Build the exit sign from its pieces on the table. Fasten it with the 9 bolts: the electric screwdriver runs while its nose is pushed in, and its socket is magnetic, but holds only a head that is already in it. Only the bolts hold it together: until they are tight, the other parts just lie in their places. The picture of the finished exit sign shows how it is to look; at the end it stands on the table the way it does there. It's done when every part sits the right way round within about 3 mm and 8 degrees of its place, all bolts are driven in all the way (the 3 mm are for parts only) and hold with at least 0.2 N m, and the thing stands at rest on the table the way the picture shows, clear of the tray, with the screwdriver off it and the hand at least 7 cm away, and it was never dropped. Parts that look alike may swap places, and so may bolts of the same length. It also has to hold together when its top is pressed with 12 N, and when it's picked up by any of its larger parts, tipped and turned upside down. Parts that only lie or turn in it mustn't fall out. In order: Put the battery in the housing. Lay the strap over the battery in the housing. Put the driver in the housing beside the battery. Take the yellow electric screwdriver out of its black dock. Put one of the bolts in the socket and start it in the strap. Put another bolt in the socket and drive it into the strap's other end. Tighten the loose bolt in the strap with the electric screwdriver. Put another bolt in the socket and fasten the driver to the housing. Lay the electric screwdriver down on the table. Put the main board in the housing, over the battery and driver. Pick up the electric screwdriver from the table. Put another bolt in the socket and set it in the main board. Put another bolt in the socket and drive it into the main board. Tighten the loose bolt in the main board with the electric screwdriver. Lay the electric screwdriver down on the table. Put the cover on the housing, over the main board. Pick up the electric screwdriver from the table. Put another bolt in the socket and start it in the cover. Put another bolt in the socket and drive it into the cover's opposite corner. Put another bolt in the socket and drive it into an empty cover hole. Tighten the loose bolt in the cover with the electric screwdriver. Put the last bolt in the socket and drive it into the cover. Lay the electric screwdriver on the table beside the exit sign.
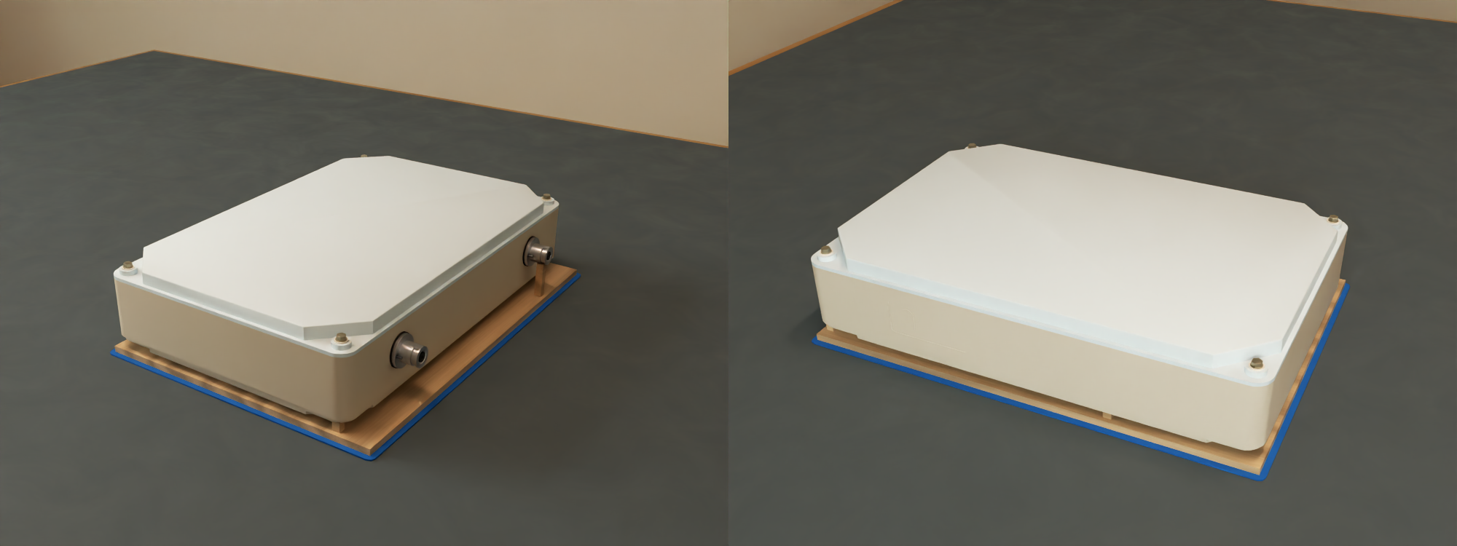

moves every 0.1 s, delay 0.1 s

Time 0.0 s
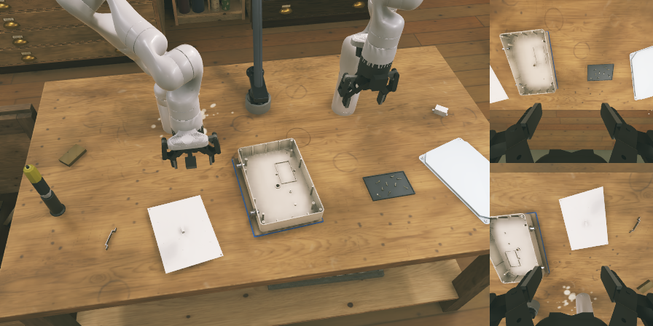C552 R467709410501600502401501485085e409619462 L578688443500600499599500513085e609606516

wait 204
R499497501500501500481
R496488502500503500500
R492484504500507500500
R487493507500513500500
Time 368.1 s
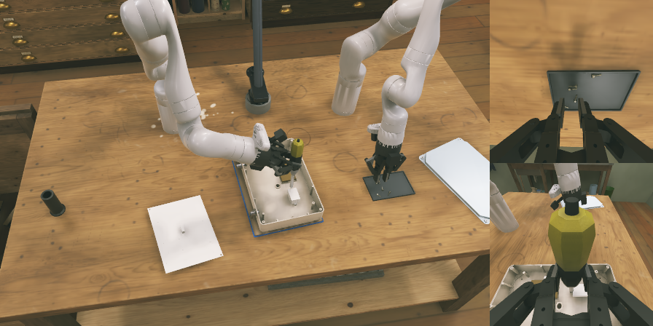C552 R537735432582553520524499403032e447625448 L611770440504597476599500516022e632621487

L501500501500500500500
hold
hold
hold
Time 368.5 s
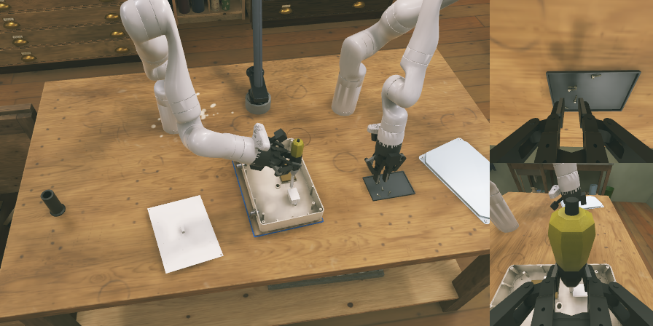C552 R537735432582553520524499403032e447625448 L612770440504597475599500516022e631621487

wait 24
R500500500 L500501500
R500502500 L500505499
R501504500 L499509500501500499500e491504487
R501504500 L500510500
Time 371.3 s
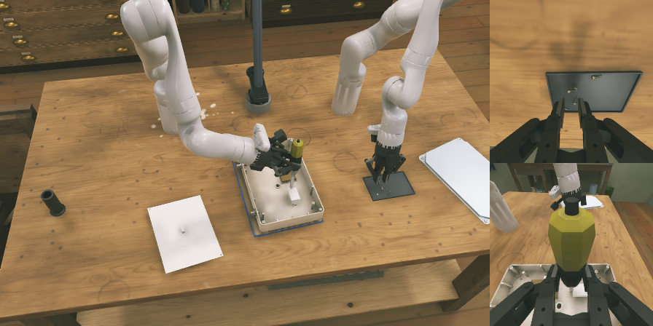C552 R537736432582553520524499403032e447626447 L612772440504597476599500516022e630621486

R501503500 L501509500
L501508501
R499501500 L500505500
L500502500
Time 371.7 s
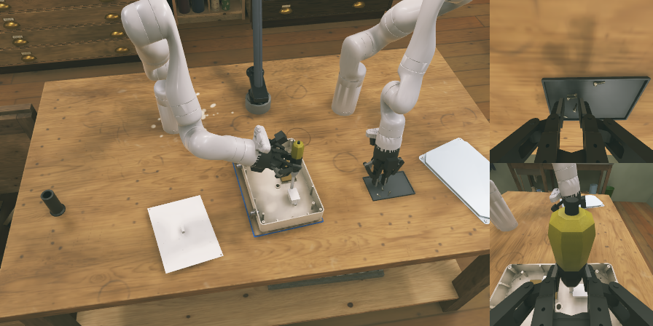C552 R537737432582553520524499403032e448627446 L612776441505597476599499516022e628623481

L500502500
L499501500
hold
hold
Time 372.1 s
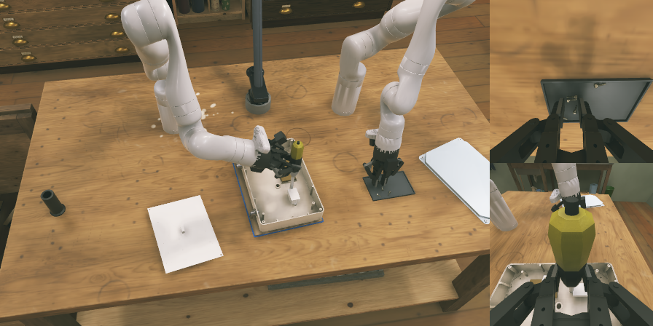C552 R537738432582553520524499403032e447627446 L612776441505597476599499516022e628624480

L500500500500500500490
hold
hold
hold
L501500500500500500496
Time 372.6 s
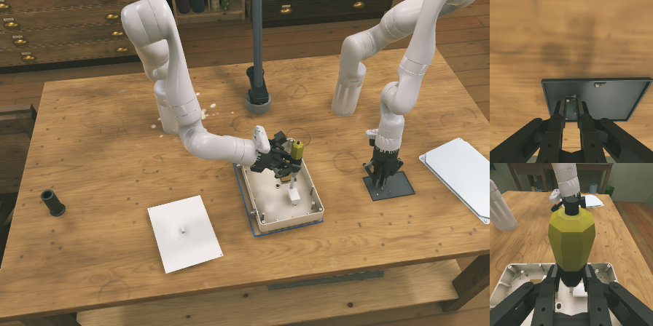C552 R537738432582553520524499403032e447627446 L612776440505597476599499516014e628624480

hold
hold
hold
hold
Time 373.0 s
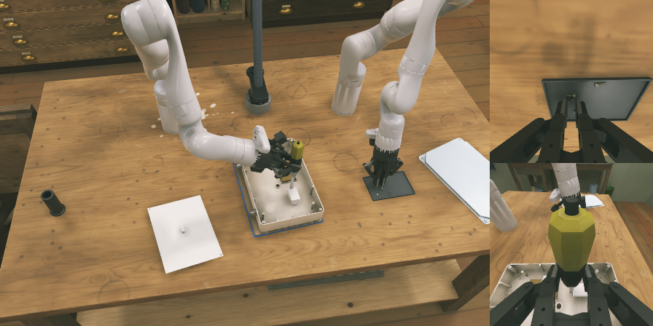C552 R537738432582553520524499403032e447627446 L612776441505597476599499516012e628624480

hold
hold
R500499500
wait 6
L500501500500500500512
hold
R501499499
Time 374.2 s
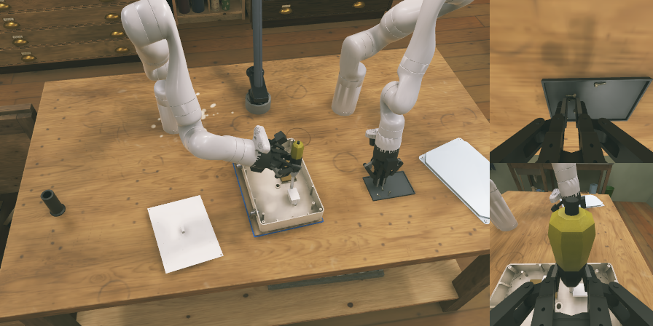C552 R537737432582553520524499403032e447627446 L612776440505597476599499516015e628624480

hold
L500499499500499500486
L501495499500498500500
R499500501 L502490499500497500500e502494511
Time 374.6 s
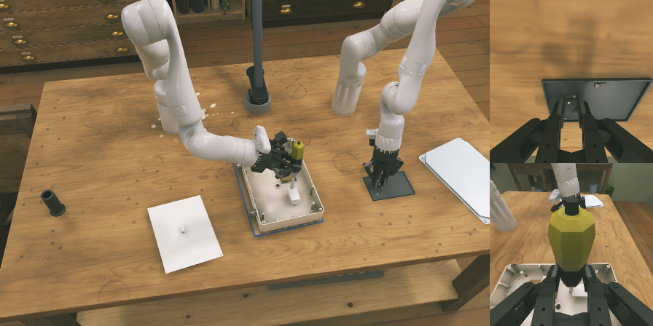C552 R538737431582553520524499403032e448627446 L612776440505597476599499517010e628624480

R500501501 L503487500500496500500
R500502500 L504490501501491500500
R499499500 L499503500500501500500
R499499500
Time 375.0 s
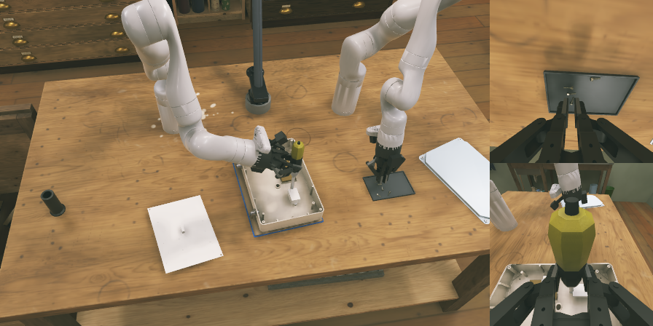C552 R538738432582553520524499403032e448627446 L613772440507597477597499525009e629621484

hold
hold
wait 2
L500500500
R500500499 L501498500500499500500
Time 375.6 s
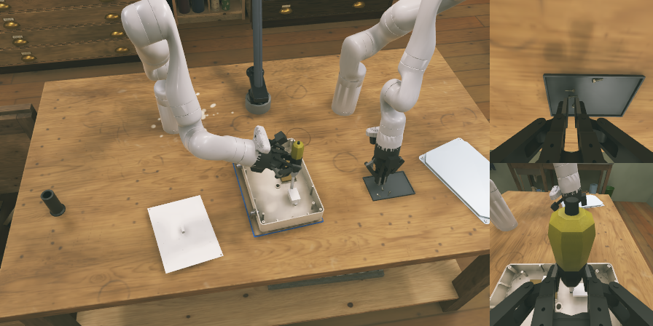C552 R537738432582553520524499403032e448627446 L612773440506597476598499520009e628622483

R500501499 L503496501500496500500
R500502500 L505495500501490500500
L505495500502484501500
L506495500503482501500
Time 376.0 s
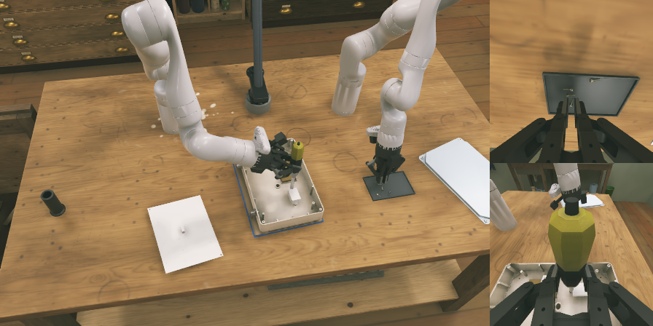C552 R537738431582553520524499403032e448628445 L613772440507597477596499527009e628621484

L507495501503482501500
L506495501502482502500
L506495502502482502500
L505494502502482501500
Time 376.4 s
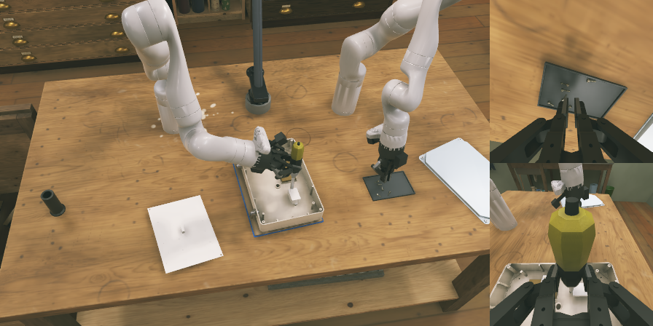C552 R537738432582553520524499403032e448628445 L616770440511598483586499551009e629621485

L505495501502482501500
L506495500502482502500
L508495500502482502500
L507495500502482502500
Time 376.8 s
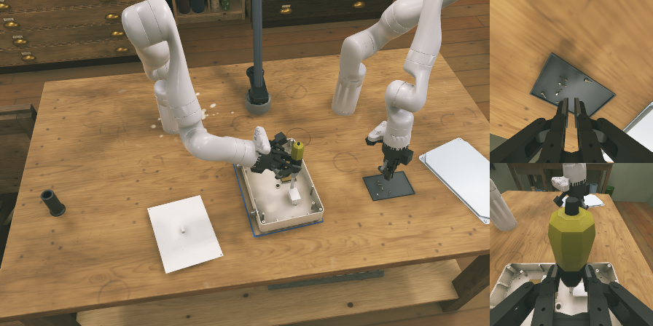C552 R537738432582553520524499403032e448628445 L619767441512599489569499572009e630620487

L506495500502482502500
L506495501501482503500
L506494501501482503500
L507494501501482502500
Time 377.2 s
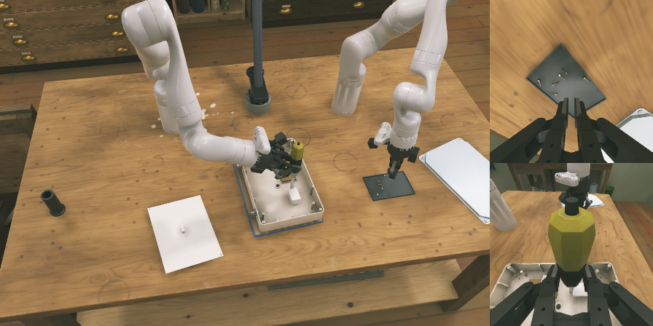C552 R537738432582553520524499403032e448628445 L622765441511599495547500588009e632620488

L507494500501482502500
L508495501501482502500
L507495500501482503500
L506494500500482503500
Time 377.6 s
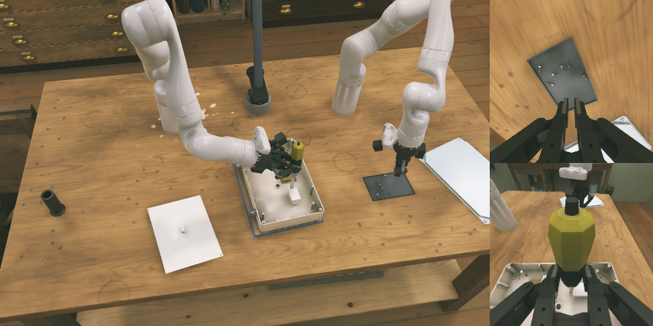C552 R537738432582553520524499403032e448628445 L625763441508600499522499598009e633620490

L506494501500482503500
L506494500500482502500
L507495501500482502500
L506494501500482503500
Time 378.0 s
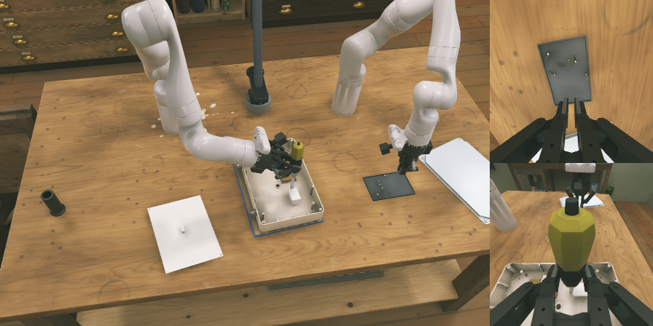C552 R537738432582553520524499403032e448628445 L628760441505600501495500600009e633619492

L505496500500484503500
L504502500500488502500
L502506502500493501500
hold
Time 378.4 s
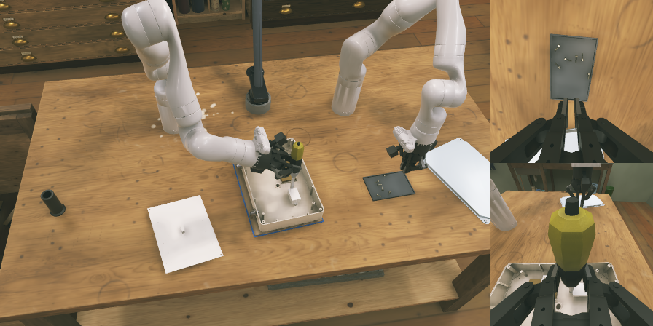C552 R537738432582553520524499403032e448628445 L630759441501600501472499596009e634619494

L500501500
L500500500500500500500
hold
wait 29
R499501500 L500498499500503499500
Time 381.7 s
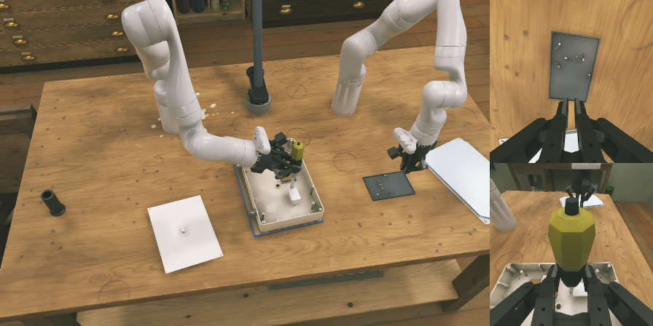C552 R537738432582553520524499403032e448628445 L631760442500600501470499595009e635619493

R498504500 L499496499500508499500
R498504500 L497496497500513498500
L498499497500516497500
L497501497500519497500
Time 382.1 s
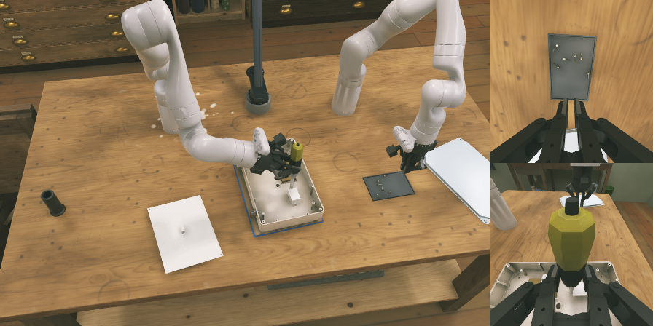C552 R537739431583553519524499403032e448628444 L630759441502600501480500598009e634619494

L497502498501519497500
L497503497500519497500
L498503497500519497500
L497503497500519497500
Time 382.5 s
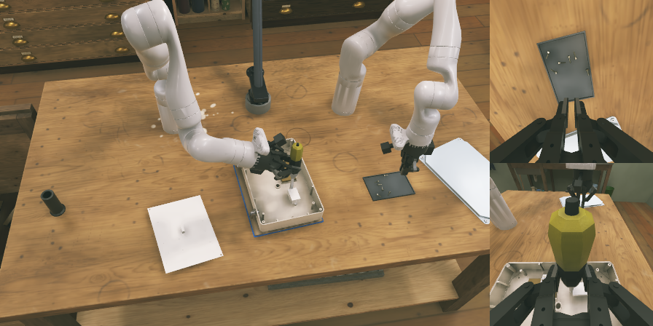C552 R537739431583553519524499403032e448628444 L629759440507600500508500600009e634619492

L496503495499519497500
L496503496499519497500
L497502497499519497500
L497502497499519497500
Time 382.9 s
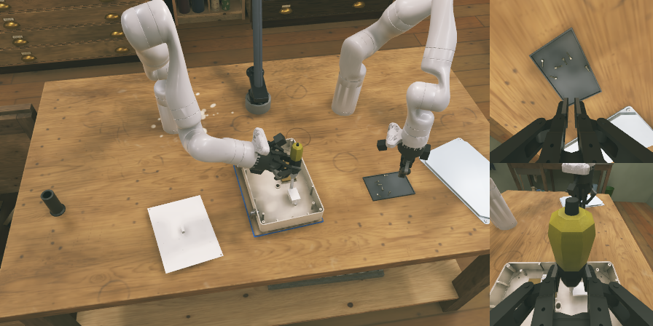C552 R537739432583553519524499403032e447628444 L627761438511599497536499593009e633620491

L498502497498519497500
L497502497498519498500
L497502496498518498500
L497503497498518498500
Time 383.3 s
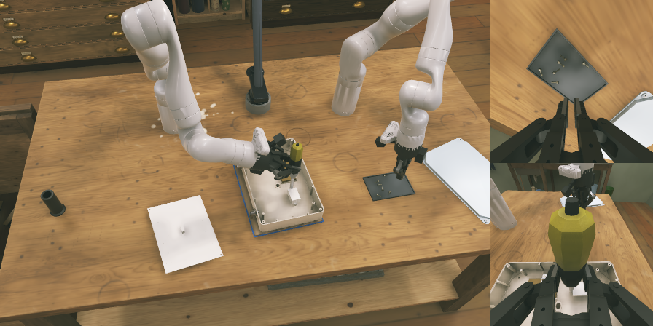C552 R537739432583553520524499403032e447628444 L625762437513599491561500580009e634620491

L497503497498519498500
L498502497498519498500
L497502497498519498500
L497503497497519498500
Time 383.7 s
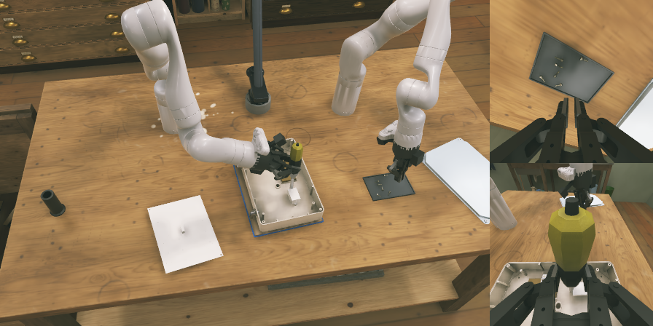C552 R537739432583553519524499403032e447628444 L624763436512598485580499560009e635620491

L497503497497519499500
L497503497497519499500
L496502496497519499500
L495503497497519499500
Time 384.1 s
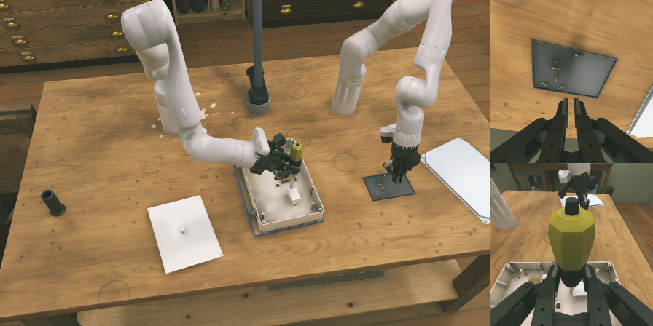C552 R537739432583553520524499403032e447628444 L623764435509597478594499535009e637620492

L497502497497518500500
L496502497497519500500
L497502496497519500500
L496502496497519500500
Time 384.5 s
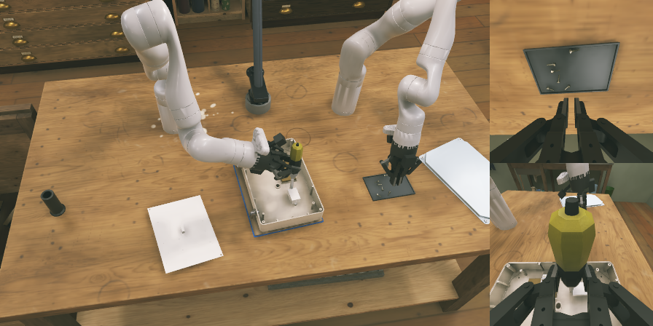C552 R537739432583553519524499403032e447628444 L621765434503596472600499507009e641622494

L497502495497519500500
L497503496497519501500
L497504496497518501500
L498507497497515501500
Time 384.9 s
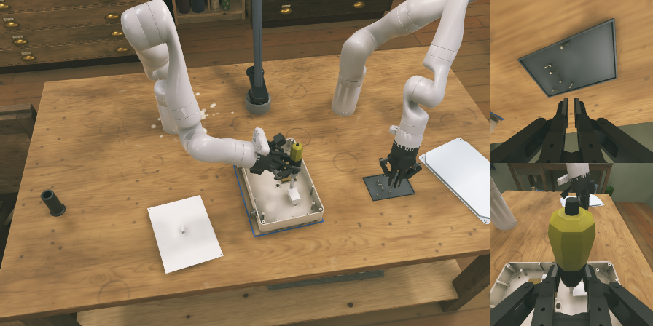C552 R537739431583553520524499403032e447628444 L619766432494595468598499479009e651626496

L499513498498510501500
L500513500499505501500
hold
hold
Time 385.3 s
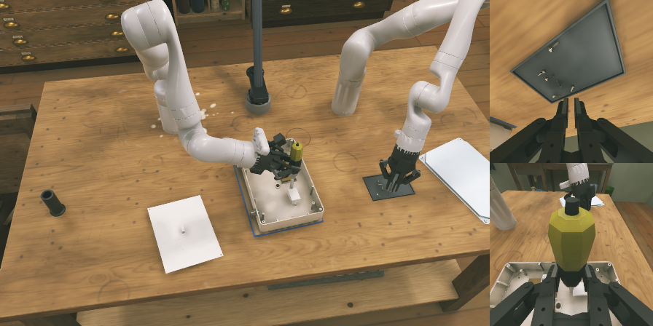C552 R537739432583553519524499403032e447628444 L618770431487594467593500463009e658632495

hold
hold
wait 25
L500503499500501500500
R500498501 L499508499500502499500
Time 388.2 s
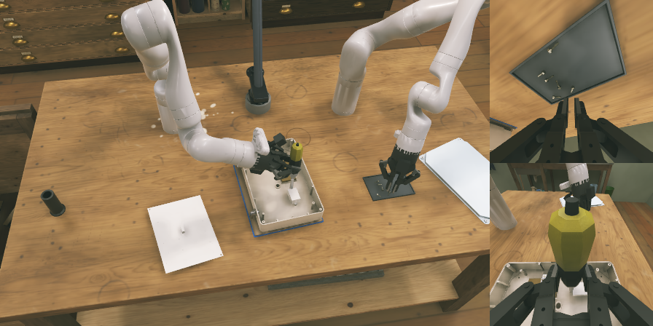C552 R537739432583553520524499403032e447628444 L618770432487594467593500463009e658632495

R500499501 L499511499501502499500
R500500501 L500509501501502500500
L501507500500501500500e504505496
R500500500 L500505500
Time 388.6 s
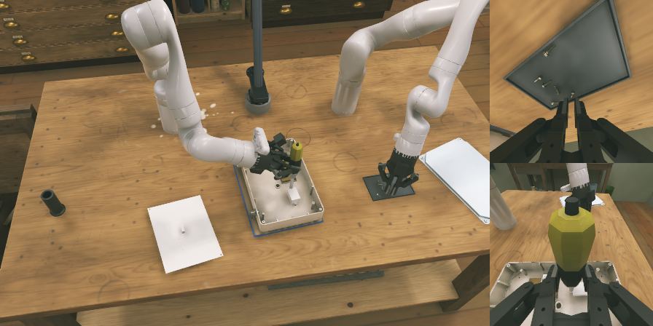C552 R537740432582553519524499403032e448628444 L618774431487594468592499460009e658634491

L499503499
L500502500
hold
hold
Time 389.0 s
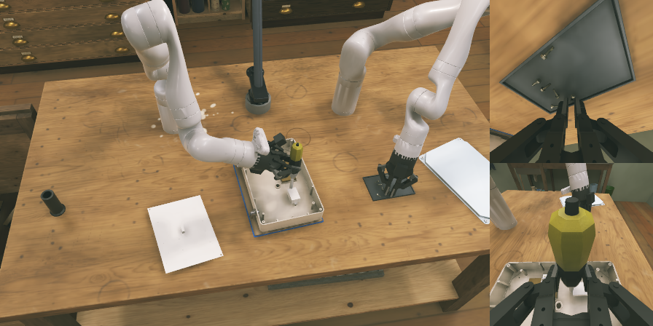C552 R537740432582553520524499403032e448628444 L618776431487594468592499460009e658635490

hold
L501500500500500500491
hold
hold
hold
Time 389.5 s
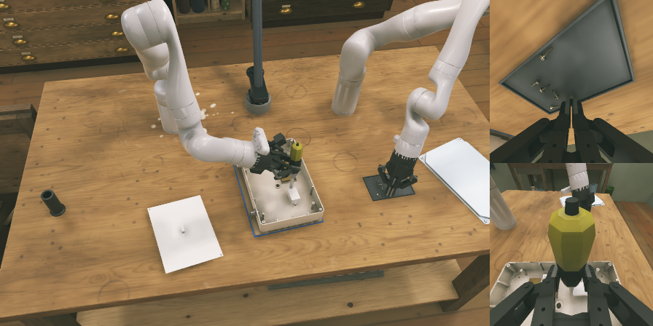C552 R537740432582553519524499403032e448628444 L618776431487594468592499460002e658635490

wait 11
R500501500
R500502500
R499504500
R499505500
R499505500
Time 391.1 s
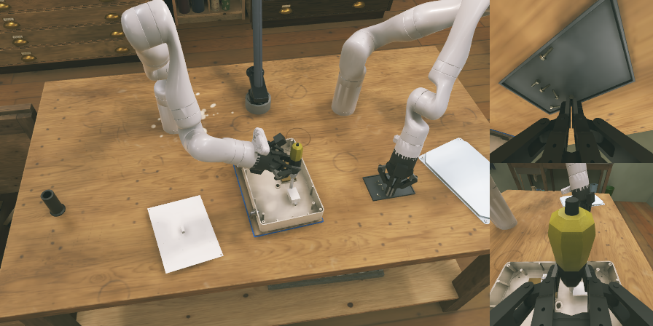C552 R537740432582553520524499403032e448628444 L618776431487594468592499460002e658635490

hold
R500503500501500501500
hold
R499503501
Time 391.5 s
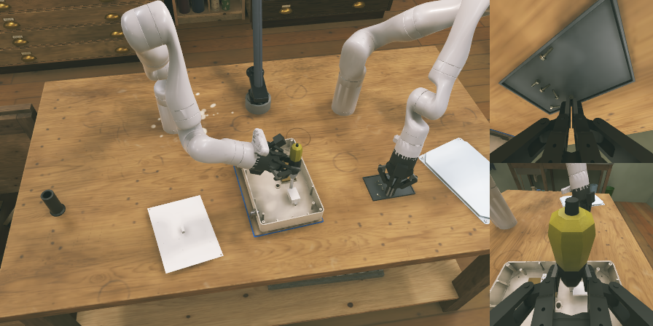C552 R537740432583553520524499403032e448629444 L618776431487594468592499460002e658635490

hold
hold
hold
hold
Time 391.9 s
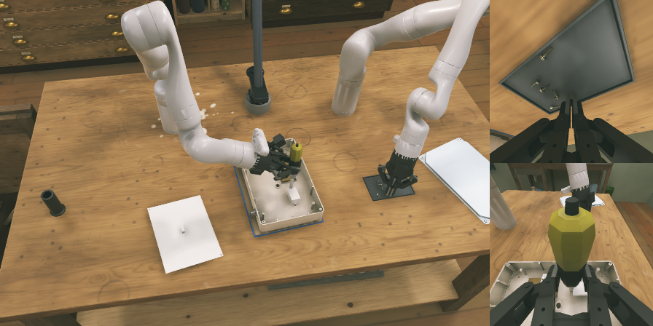C552 R537740432583553520524499403032e447629443 L618776431487594468592499460002e658635490

R499504501
hold
hold
R500504501
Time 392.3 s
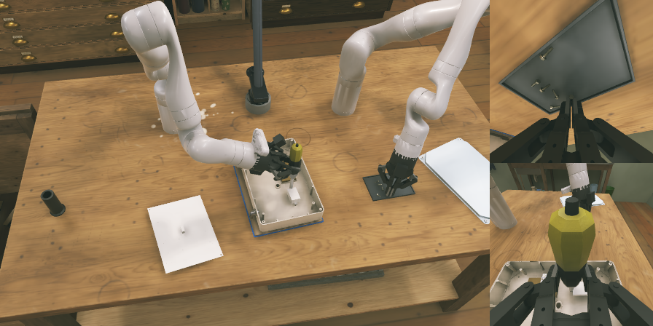C552 R537741432583553520524499403032e448629443 L618776431487594468592499460002e658635490

hold
hold
hold
hold
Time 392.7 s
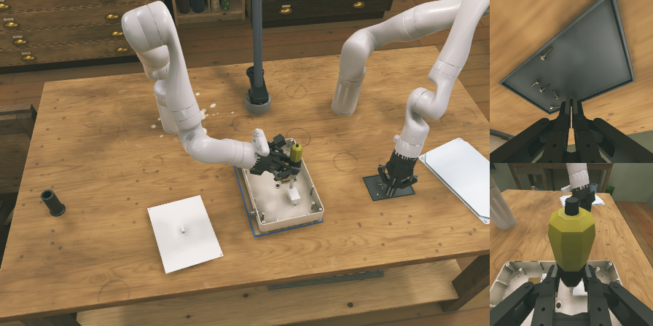C552 R537741432582553520524499403032e448629443 L618776431487594468592499460002e658635490

hold
R499504501
hold
hold
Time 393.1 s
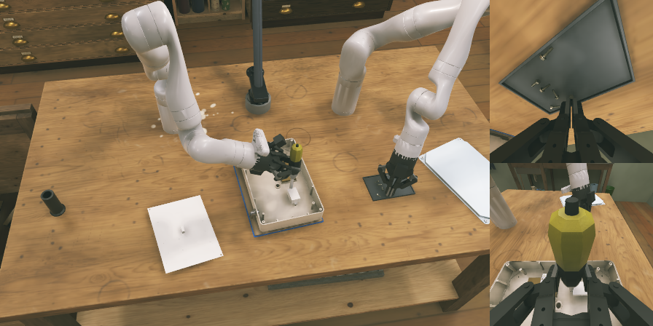C552 R537741432582553520524499403032e448629443 L618776431487594468592499460002e658635490

hold
hold
L501497501
L502493503
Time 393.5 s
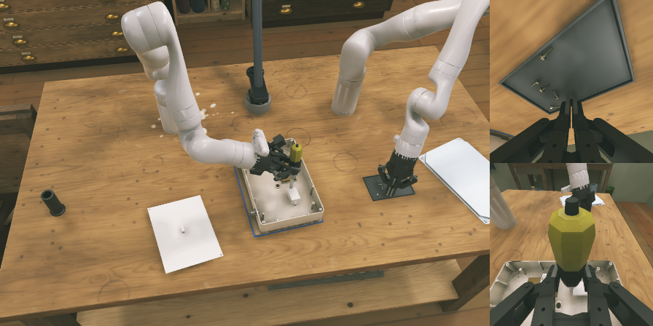C552 R537741432583553520524499403032e448629443 L618776431487594468592499460002e658635490

R499504501 L505493508
L508497512
L510501512
L507504509
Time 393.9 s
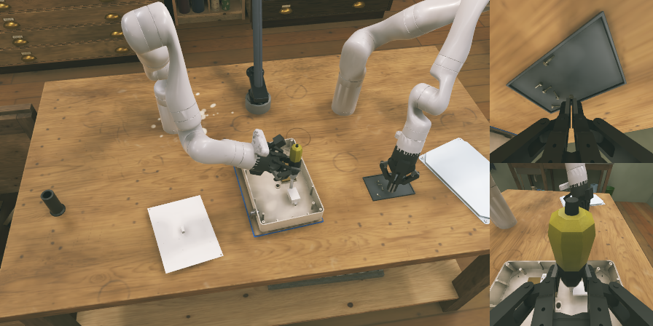C552 R537741432583553520524499403032e448629443 L621774434487594468592499460002e660633495

L503505506
L502504503
R500504500 L500503500
L499503500
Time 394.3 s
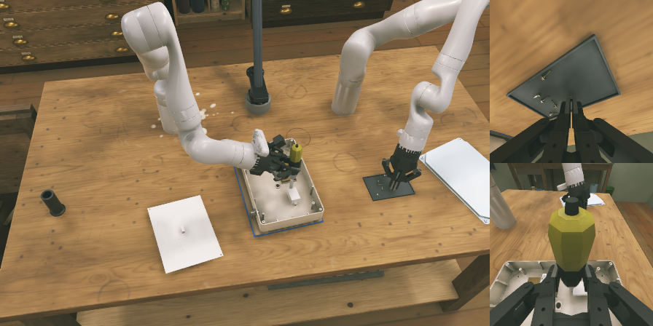C552 R537741432583553520524499403032e448629443 L623775437487594468592499460002e660633496

hold
R499503501
R499503501
hold
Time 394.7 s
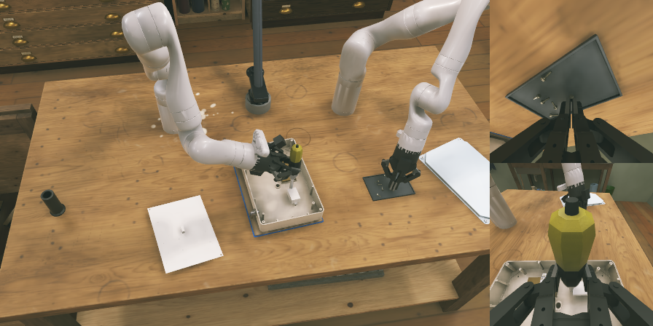C552 R537741432582553520524499403032e448630443 L622776437487594468592499460002e659633495

hold
hold
R499504501
hold
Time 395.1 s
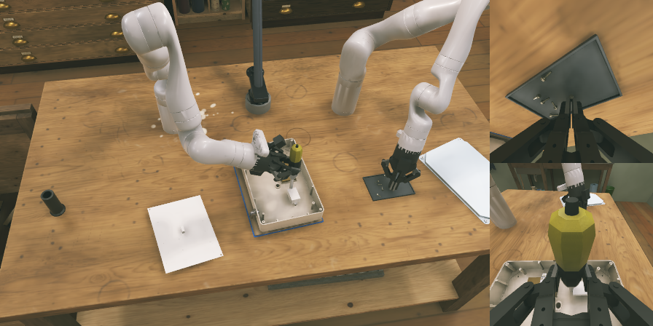C552 R537741432583553520524499403032e448630443 L622776437487594468592499460002e659633495

hold
hold
R500504500
L500500500500500500514
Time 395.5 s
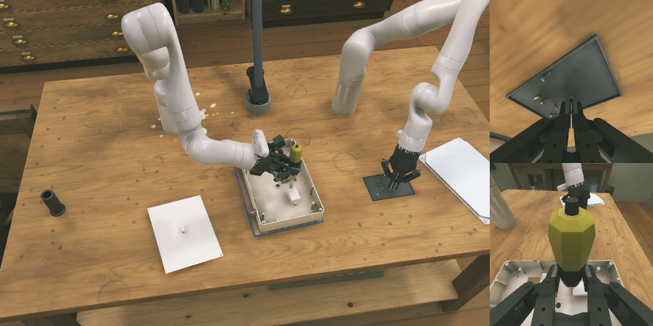C552 R537742432583553520524499403032e448630443 L622776437487594468592499460002e660633495

R499504501 L500500500500500500507
hold
hold
hold
